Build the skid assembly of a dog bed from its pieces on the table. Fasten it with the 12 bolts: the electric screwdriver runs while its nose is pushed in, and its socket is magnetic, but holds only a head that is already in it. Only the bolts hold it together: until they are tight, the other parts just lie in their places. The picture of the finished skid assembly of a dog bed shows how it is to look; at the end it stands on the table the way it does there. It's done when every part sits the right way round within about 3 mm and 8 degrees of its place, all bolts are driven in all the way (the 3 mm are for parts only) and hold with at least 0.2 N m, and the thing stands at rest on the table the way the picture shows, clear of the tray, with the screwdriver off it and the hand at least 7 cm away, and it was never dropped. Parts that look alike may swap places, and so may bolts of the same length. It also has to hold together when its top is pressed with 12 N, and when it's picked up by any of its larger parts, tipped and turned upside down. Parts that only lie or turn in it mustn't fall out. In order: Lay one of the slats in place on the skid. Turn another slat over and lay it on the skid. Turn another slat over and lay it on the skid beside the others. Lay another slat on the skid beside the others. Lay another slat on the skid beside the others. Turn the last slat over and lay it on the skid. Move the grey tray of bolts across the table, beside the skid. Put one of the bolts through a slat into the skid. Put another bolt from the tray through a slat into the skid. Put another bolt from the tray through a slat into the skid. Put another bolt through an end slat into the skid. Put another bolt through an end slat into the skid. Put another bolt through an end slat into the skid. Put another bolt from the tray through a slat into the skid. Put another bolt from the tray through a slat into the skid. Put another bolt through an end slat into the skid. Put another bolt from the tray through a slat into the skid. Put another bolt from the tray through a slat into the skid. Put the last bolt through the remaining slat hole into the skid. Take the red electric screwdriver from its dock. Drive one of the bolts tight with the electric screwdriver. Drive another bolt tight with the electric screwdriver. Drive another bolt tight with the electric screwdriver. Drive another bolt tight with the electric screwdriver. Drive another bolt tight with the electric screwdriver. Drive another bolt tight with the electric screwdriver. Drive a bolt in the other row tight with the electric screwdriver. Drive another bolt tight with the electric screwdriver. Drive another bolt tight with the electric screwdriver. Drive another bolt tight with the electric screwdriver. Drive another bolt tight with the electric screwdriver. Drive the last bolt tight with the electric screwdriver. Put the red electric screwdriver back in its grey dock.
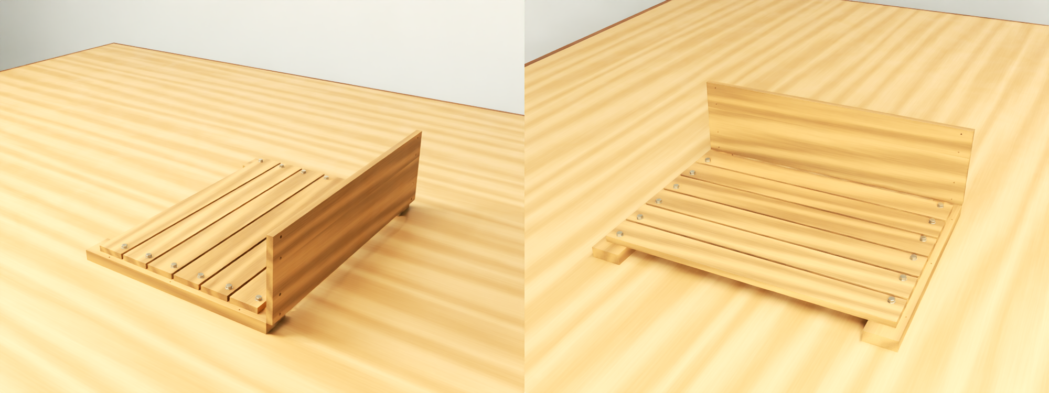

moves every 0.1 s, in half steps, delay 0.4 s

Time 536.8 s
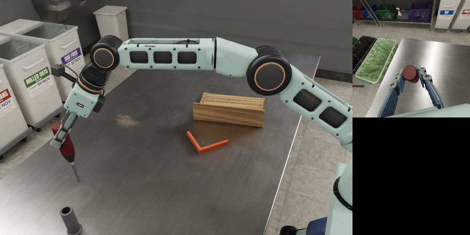C536 R418623412439579498496500600036e548579404

B500475500
B500480500
B500486500
B500492500
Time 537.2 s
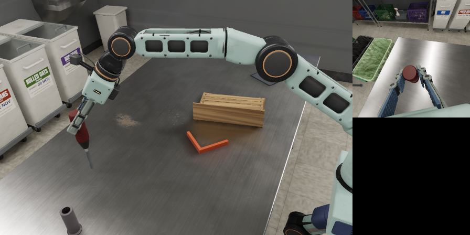C536 R425623424439579498496500600036e555579417

hold
hold
hold
hold
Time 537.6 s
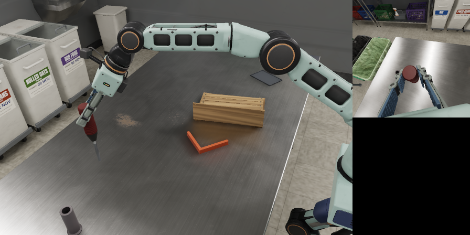C536 R428623430439579498496500600036e558579423

hold
hold
hold
hold
hold
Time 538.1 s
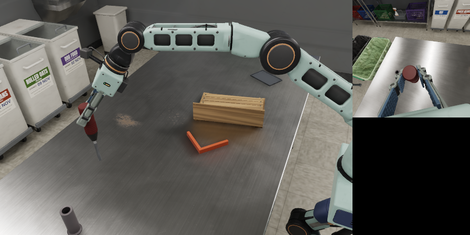C536 R428623430439579498496500600036e558579422

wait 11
R502498501
R513494517500502500500
R528490537500504500500
R544488557500506500500
R551492568500508500500
R559496575500510500500
R562498580501512498500
R565500583501512498500
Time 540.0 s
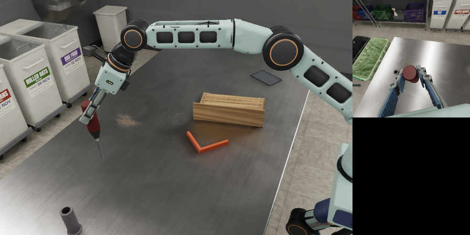C536 R431622435438579499498500600036e563573425

R563500582501510498500
R563500582500510500500
R561498584500512500500
R562502584501512498500
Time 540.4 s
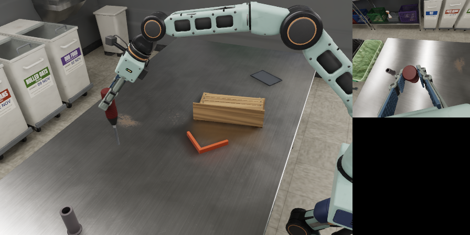C536 R442621450438579503505500600036e572566429

R561504582501510498500
R561504582500510500500
R562502584500512500500
R561504582501512498500
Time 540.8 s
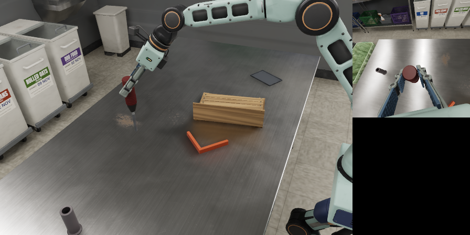C536 R455622468439578508513500599036e582560434

R561504582501512498500
R563508582501512498500
R562508584500510500500
R562510584500510500500
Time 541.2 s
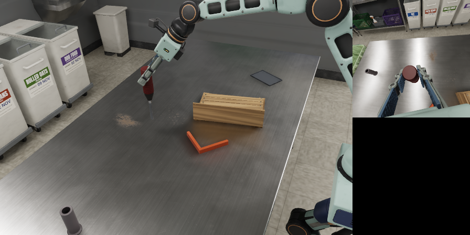C536 R470623488440579514522500598036e591557439

R564510585500512500500
R562510584500512500500
R562510586501512498500
R561510584501510498500
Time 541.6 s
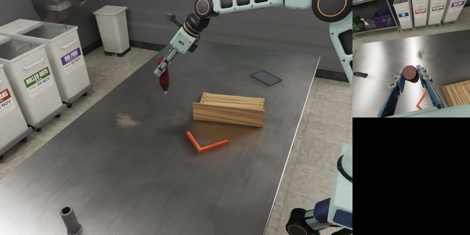C536 R482625503441579518529500596036e595556442

R559512581500510500500
R559516577502512501500
R554526571502510501500
R542540552500508500500
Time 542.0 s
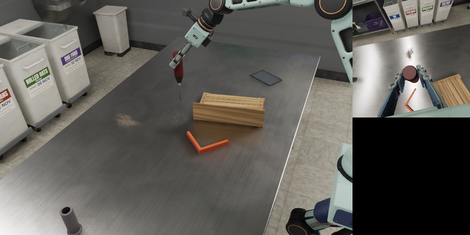C536 R497628524444579523538500593036e600558449

R529556533500506500500
R512568508500504500500
R503572492
R500568487
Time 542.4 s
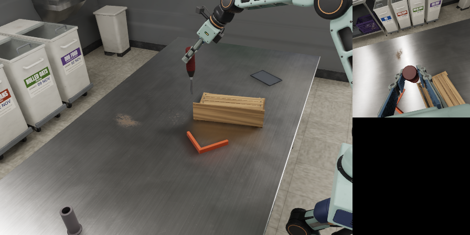C536 R507632539445579527544499590036e602560454

R497558489
R497540491
R497528491
R500510494
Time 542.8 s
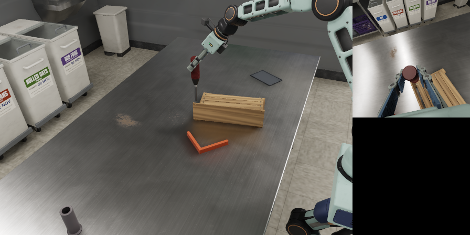C536 R511648542446579529546500589036e602564459

R501502496
hold
hold
hold
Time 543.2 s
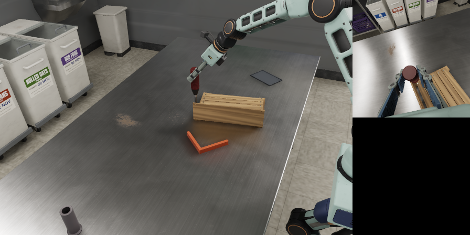C536 R510657541446579529546500589036e602565461

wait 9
R503500499
R507502498
R509504497
R509504497
R509506497
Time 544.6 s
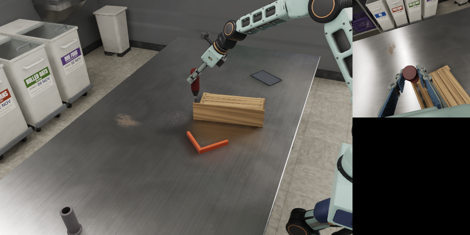C536 R510657540446579529546500589036e602565461

R509506499
R507506498
R503506497
R501504498
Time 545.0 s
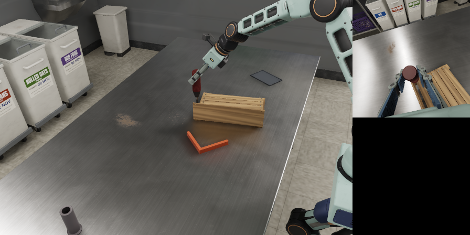C536 R512659540446579529546500589036e603565461

R502504501
R502506501
R502508501
R502510501
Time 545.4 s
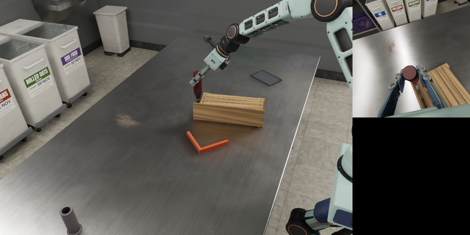C536 R513660539446579529546500589036e604565461

R502512501
R503514499
R501514498
R501514498
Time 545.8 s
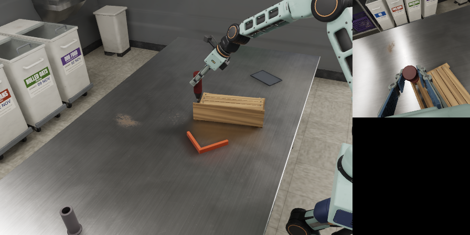C536 R513660539445579529546500589036e604565462

hold
hold
hold
R500512500
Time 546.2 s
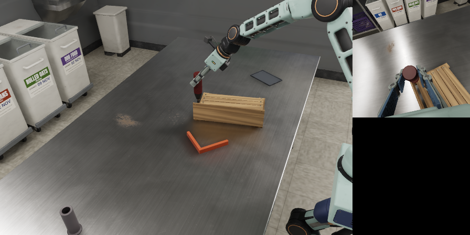C536 R513661539445578529546499589036e604565462

hold
hold
hold
R500512500
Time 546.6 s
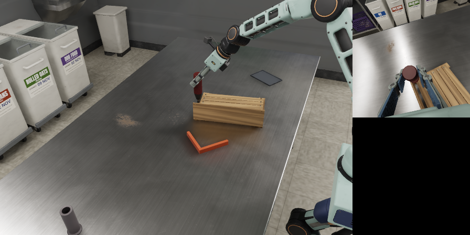C536 R513661539445579529546500589036e604565462

hold
R500512500
hold
R500514500
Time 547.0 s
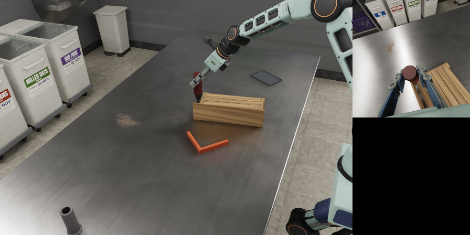C536 R513662539446579529546500589036e604566462

hold
hold
hold
hold
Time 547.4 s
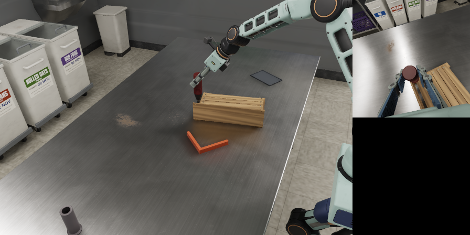C536 R513662539446579529546500589036e603566462

hold
R500512500
hold
R502512501
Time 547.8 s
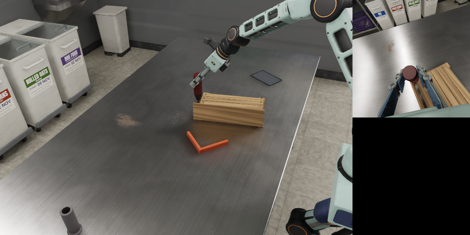C536 R513662539446579529546500589036e603566462

hold
hold
R500512500
R500514500
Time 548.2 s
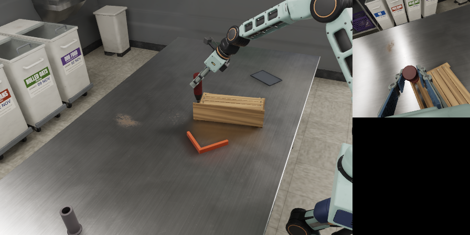C536 R513662539446579529546500589036e603566463

hold
R500514500
hold
R500514500
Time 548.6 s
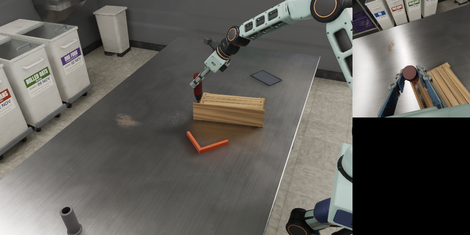C536 R513662539445579529546500589036e603566463

hold
R501514498
hold
R500516500
